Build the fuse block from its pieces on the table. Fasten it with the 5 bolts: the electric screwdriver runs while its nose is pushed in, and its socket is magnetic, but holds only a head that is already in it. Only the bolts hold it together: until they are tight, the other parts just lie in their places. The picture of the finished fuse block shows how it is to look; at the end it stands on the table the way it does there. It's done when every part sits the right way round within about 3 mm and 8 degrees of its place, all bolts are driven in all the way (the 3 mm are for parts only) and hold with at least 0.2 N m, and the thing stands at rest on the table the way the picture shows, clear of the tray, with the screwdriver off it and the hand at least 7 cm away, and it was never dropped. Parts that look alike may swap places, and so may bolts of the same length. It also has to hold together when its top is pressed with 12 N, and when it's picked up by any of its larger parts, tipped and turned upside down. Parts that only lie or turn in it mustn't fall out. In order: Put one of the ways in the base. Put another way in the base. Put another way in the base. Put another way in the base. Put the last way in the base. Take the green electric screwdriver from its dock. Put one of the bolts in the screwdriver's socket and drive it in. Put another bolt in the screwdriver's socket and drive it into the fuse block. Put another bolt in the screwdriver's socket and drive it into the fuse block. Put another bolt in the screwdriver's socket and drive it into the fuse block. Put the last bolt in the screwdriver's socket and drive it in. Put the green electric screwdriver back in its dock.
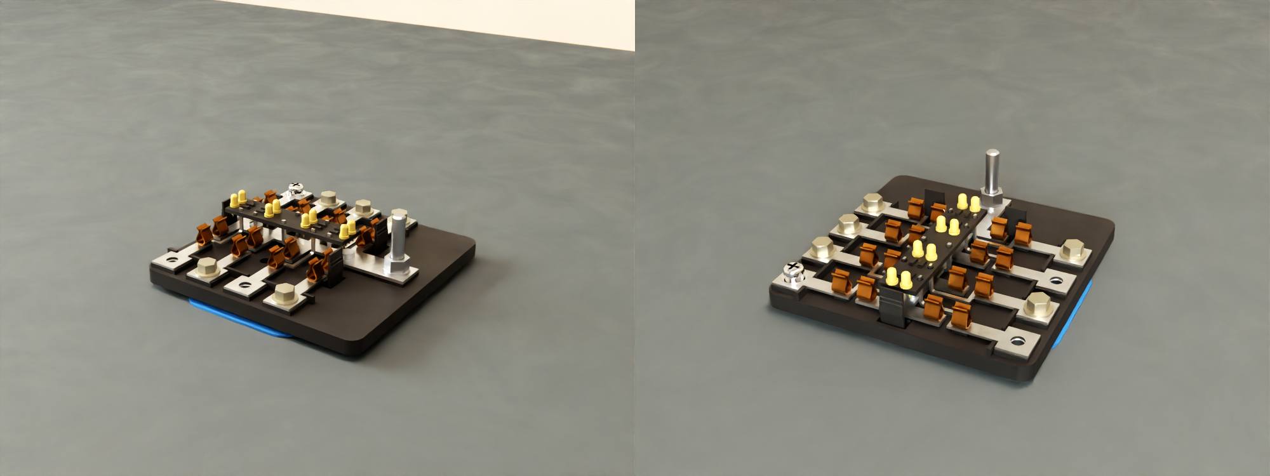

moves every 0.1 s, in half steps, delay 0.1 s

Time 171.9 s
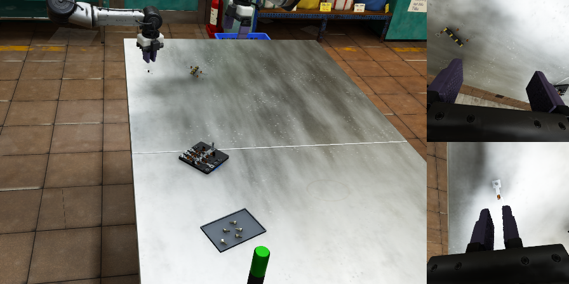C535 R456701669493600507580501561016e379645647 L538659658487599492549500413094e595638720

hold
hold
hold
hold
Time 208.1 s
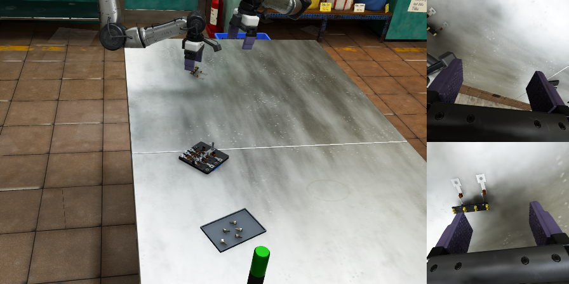C535 R501700669500600501471501404084e422676670 L542660642487599492549500413094e599638705

B466500500
B477500500
B489500500
hold
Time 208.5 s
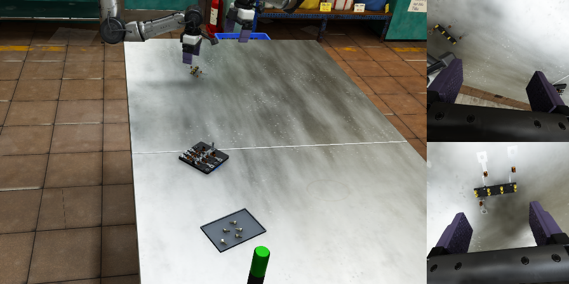C535 R498700680500600501471501404084e420676681 L539660653487599492549500413094e596638715

hold
hold
hold
hold
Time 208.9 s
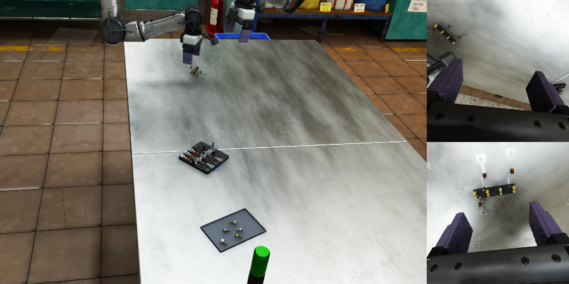C535 R498700679500600501471501404084e420676680 L540660652487599492549500413094e597638714

hold
hold
hold
hold
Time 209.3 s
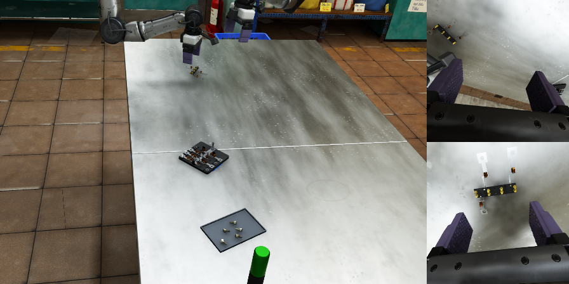C535 R498700679500600501471501404084e420676680 L540660652487599492549500413094e597638715

hold
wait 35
R503504500
R513522495500502500500
R525540493500504500500
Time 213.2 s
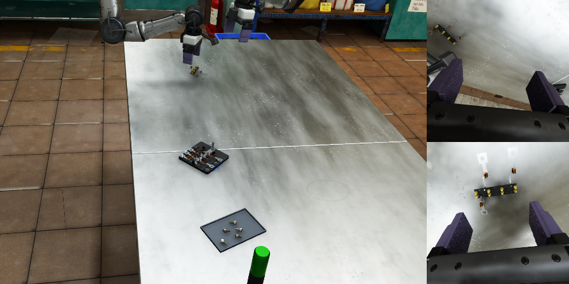C535 R499701679500600501470501405084e421676680 L540660652487599492549500413094e597638715

R523546494500504500500
R514542498
R504534498
R498524499500500500494
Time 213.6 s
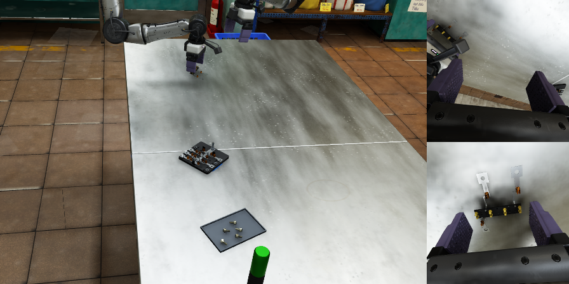C535 R503710678499600501468501405084e422676682 L540660652487599492549500413094e597638715

R500512500
hold
hold
R500500500
hold
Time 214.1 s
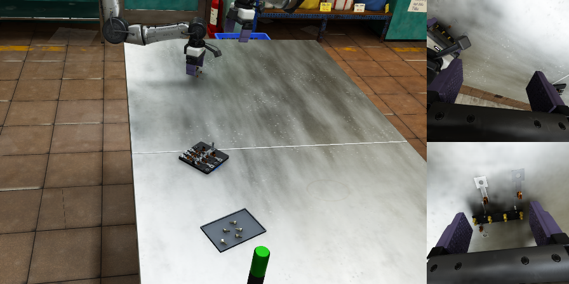C535 R503712678499600501469501405084e422677682 L540660652487599492549500413094e597638715

hold
R500500500500500500494
hold
R500500500500500500494
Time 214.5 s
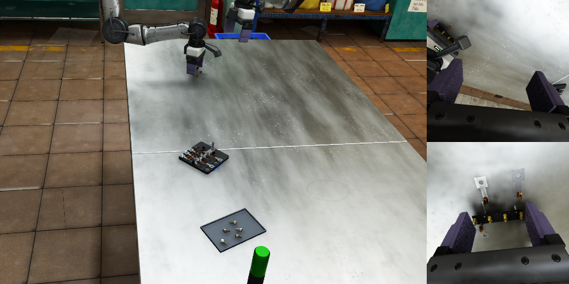C535 R503712678499600501469501405072e422677682 L540660652487599492549500413094e597638715

hold
R500500500500500500494
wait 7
Re503510531
hold
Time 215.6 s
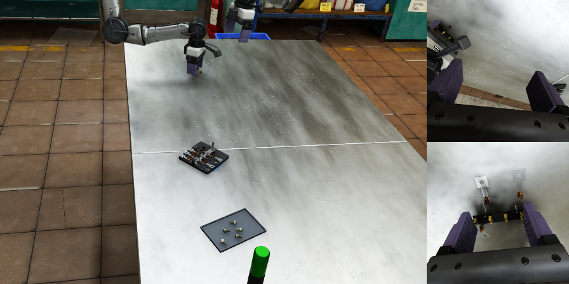C535 R503712678499600501469501405069e422677682 L540660652487599492549500413094e597638715

hold
hold
hold
hold
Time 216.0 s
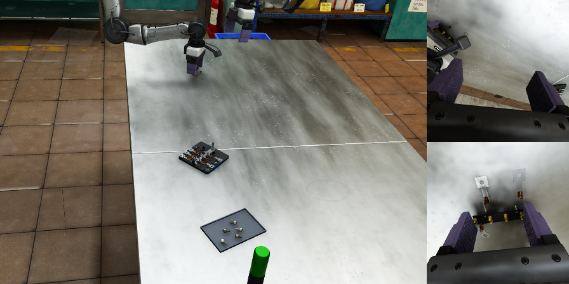C535 R503712678499600501469501405069e423678686 L540660652487599492549500413094e597638715

hold
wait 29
R500498500
R500488500
R500474497
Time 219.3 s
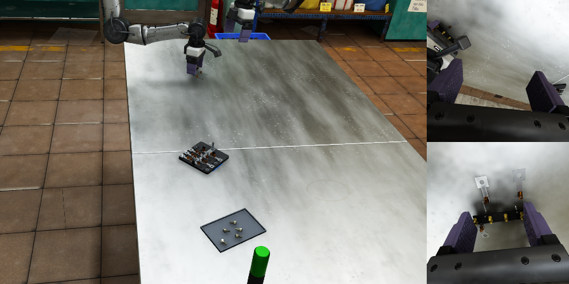C535 R503712678499600501469501405069e423678686 L540660652487599492549500413094e597638715

R500454493500502500500
R498442482500504500500
R498444454500506500500
R496456426500508500500
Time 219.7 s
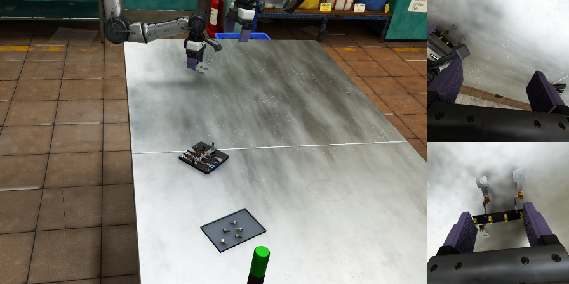C535 R503703676500600501467501406069e424677684 L540660652487599492549500413094e597638715

R495474406500510500500
R494488401500510500500
R494498401500512500500
R495498399500512500500
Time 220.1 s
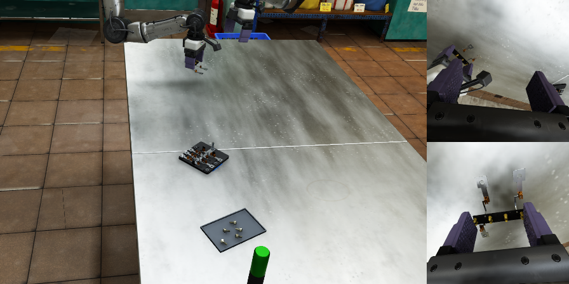C535 R502697659500600501461501408069e425673676 L540660652487599492549500413094e597638715

R495500399500512500500
R495500399498512499500
R496500402497512500500
R497498403500512500500
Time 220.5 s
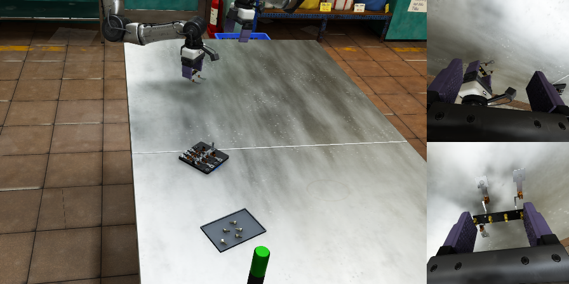C535 R501697638500600502454501411069e426668667 L540660652487599492549500413094e597638715

R497498403500512500500
R495498399498512499500
R494498401498510499500
R495498403498510499500
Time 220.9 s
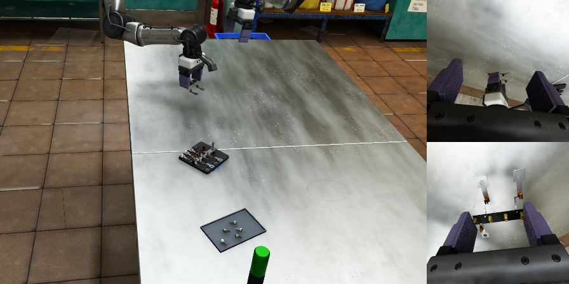C535 R500697618500600502446501416069e430661658 L540660652487599492549500413094e597638715

R495498413499508502500
R496498429499506502500
R496498451
R497500469498502499500
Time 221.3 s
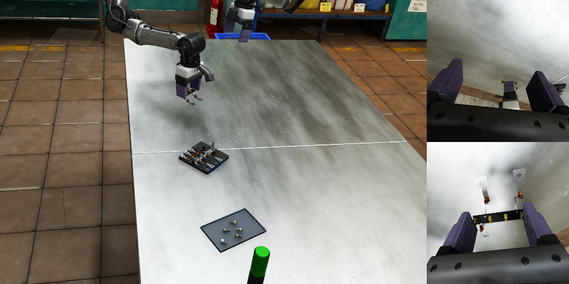C535 R499697600500600502441501419069e434652650 L540660652487599492549500413094e597638715

hold
hold
R500500500
hold
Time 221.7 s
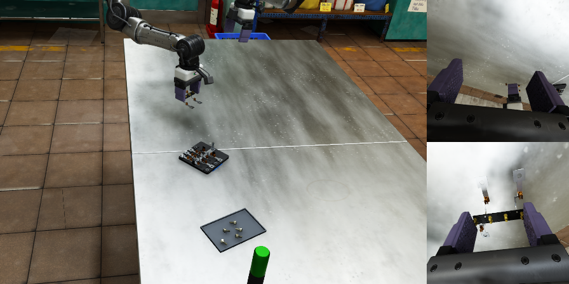C535 R499697596500600501441501419069e435650648 L540660652487599492549500413094e597638715

hold
B504500500
B513500500
B525500500
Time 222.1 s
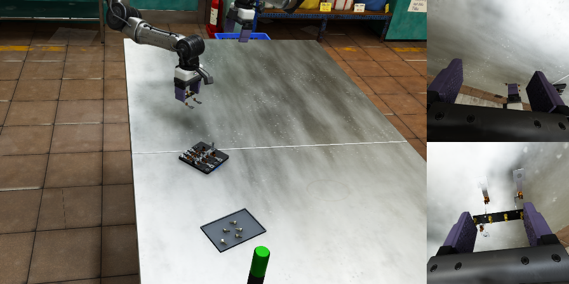C535 R498697596500600501441501419069e435650648 L540660652487599492549500413094e597638714

B538500500
B550500500
B559499500
B565499500
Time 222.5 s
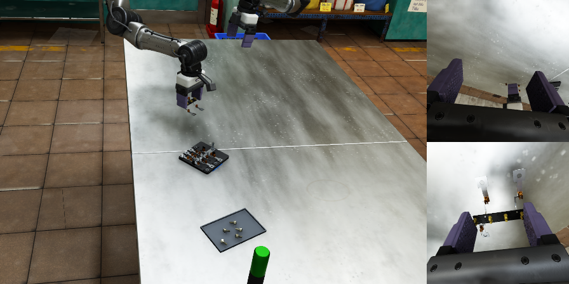C535 R501697583500600501441501419069e438650634 L542660638487599492549500413094e599638701

B568500500
B568500500
B566499500
B561499500
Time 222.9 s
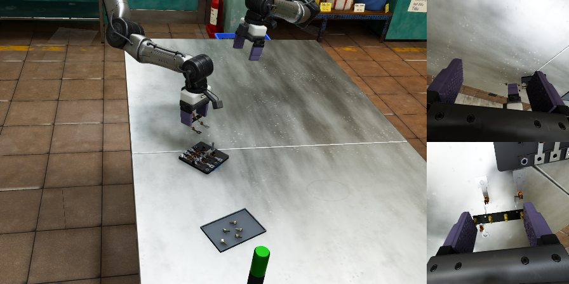C535 R508697552500600501441501419069e445650601 L549660607487599492549500413094e606638667

R498502503 B554500500
B544500500
B532500500
B519500500
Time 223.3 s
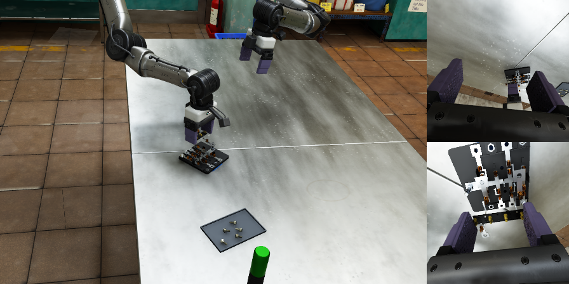C535 R512696531500600501441501419069e449650582 L553660586487599492549500413094e610638648

hold
hold
hold
hold
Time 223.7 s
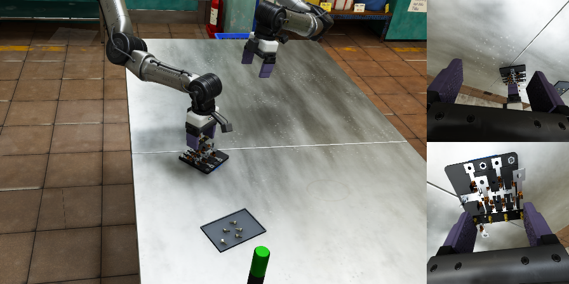C535 R512697528500600501441501419069e449650580 L553660584487599492549500413094e610638647

hold
hold
hold
hold
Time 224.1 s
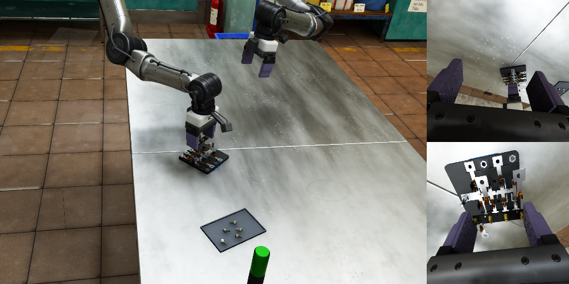C535 R512697529500600501441501419069e449650580 L553660584487599492549500413094e610638647

hold
hold
hold
hold
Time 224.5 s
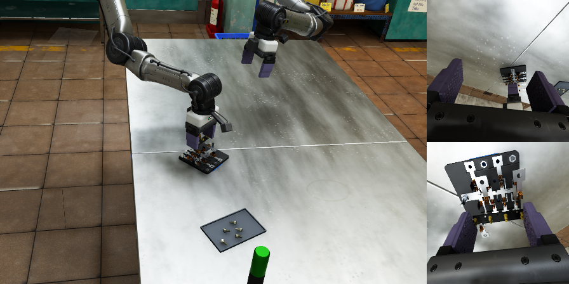C535 R512697529500600501441501419069e449650580 L553660584487599492549500413094e610638647

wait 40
R504508498
R511526495
R515540493
R512542494499502502500
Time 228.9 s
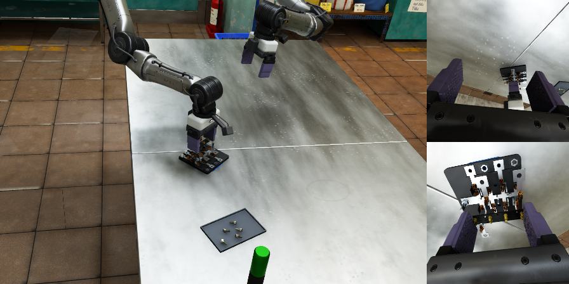C535 R514701528500600501441501419069e452649581 L553660584487599492549500413094e610638647

R505534496
R501526498
R500518500
hold
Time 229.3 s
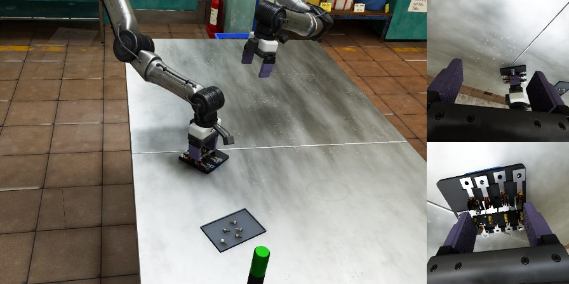C535 R514707527499600501440500420069e455648581 L553660584487599492549500413094e610638647

R500502500
hold
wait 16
R500502500 L500502500
R500504500e501508506 L500504500
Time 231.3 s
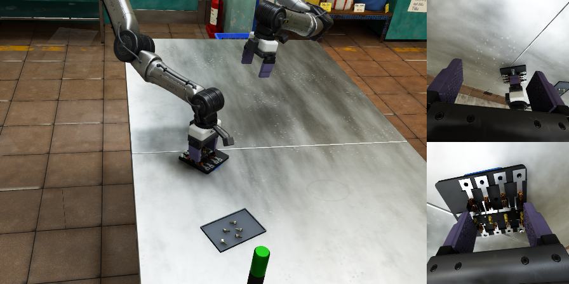C535 R514708527499600501440500420069e455648581 L553660584487599492549500413094e610638647

hold
hold
hold
hold
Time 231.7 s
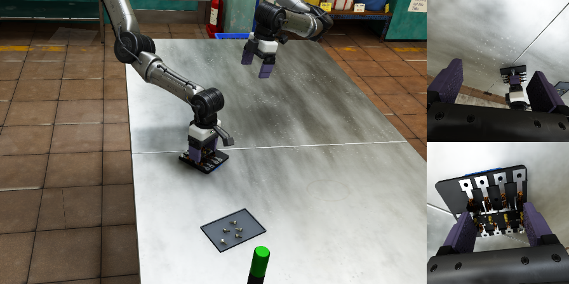C535 R514708527499600501440500420069e455649582 L553661584487599492549500413094e610639647

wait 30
R499502502
R497500500
hold
hold
hold
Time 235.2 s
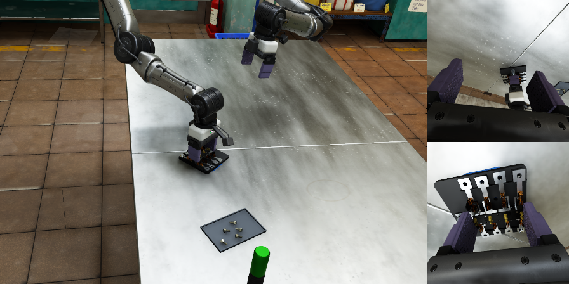C535 R514708527499600501440500420069e455649582 L553661584487599492549500413094e610639647

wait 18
R500500500500498500500
R502502501501496498500
hold
R499502502501502498500
R497502500500506500500
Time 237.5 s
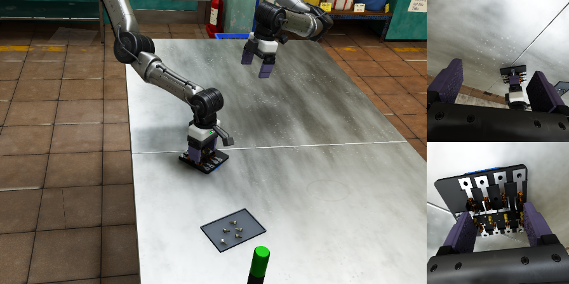C535 R514708527500600501441501419069e455649582 L553661584487599492549500413094e610639647

R500502500500502500500
R502502501500496500500
R500502503501498498500
R500502503500504500500
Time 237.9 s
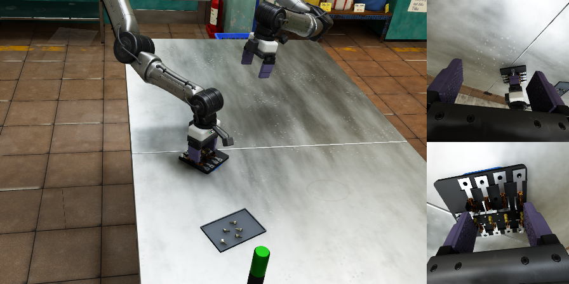C535 R514708527500600501441501419069e455649582 L553661584487599492549500413094e610639647

R499500502500500500500
R500500500
R500500500500500500500
R503500500500504500500
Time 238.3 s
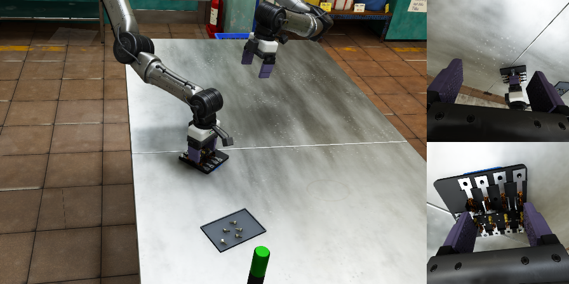C535 R514708527500600501441501419069e454649582 L553661584487599492549500413094e610639647

R502500501500500500500
R499500502
R500500500500500500500
R500500500500504500500
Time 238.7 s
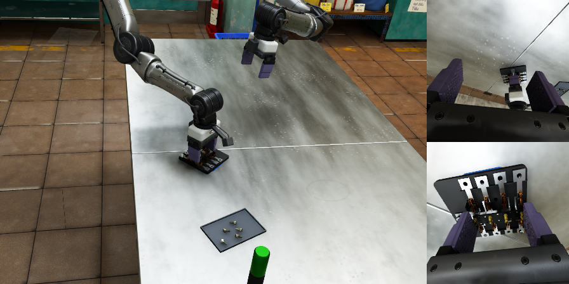C535 R514708527500600501441501419069e454649582 L553660584487599492549500413094e610639647

R502500501500500500500
R502500501500496500500
hold
R500500500500502500500
